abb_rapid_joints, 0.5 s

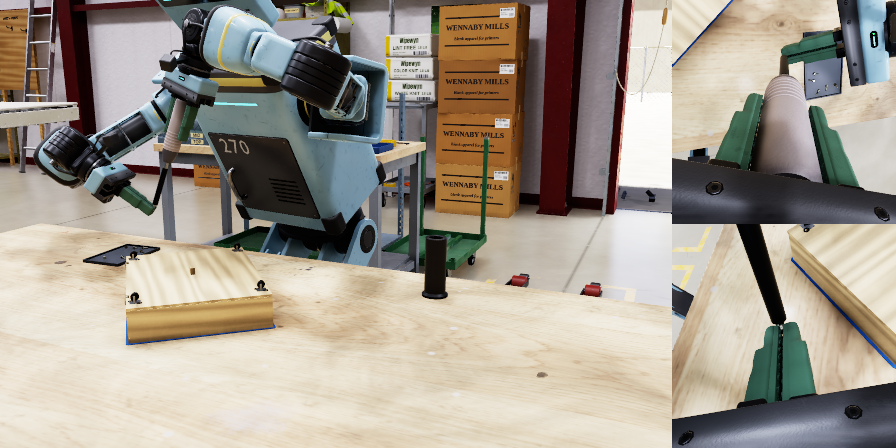R joints 84 31 -59 104 108 -77 122, 408 -6 890, -40 70 -59, 87 50 0, 2. L joints 128 33 -70 129 99 -89 98, 372 54 1049, 18 -29 -94, -4 -96 29, 34. Torso joints 372. Base. Camera 1254 1145 1168, -77 -60 -22, -61 79 -1
T_ROB_R: MoveAbsJ [83.6,30.7,-58.7,103.9,107.5,-76.6,121.8], vmax, fine, tool0;
T_ROB_R: g_MoveTo 1.6;
T_ROB_L: MoveAbsJ [128.5,33.0,-69.9,129.1,99.2,-88.8,98.3], vmax, fine, tool0;
T_ROB_L: g_MoveTo 33.6;
Set_torso [372.1];
Set_base [0.0,0.0,0.0];

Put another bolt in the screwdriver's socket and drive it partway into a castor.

T_ROB_R: MoveAbsJ [83.7,30.6,-58.6,104.0,107.7,-76.6,122.1], vmax, fine, tool0;
T_ROB_R: g_MoveTo 0.0;
T_ROB_L: MoveAbsJ [127.3,32.9,-68.4,129.5,98.3,-89.7,79.4], vmax, fine, tool0;
T_ROB_L: g_MoveTo 0.6;
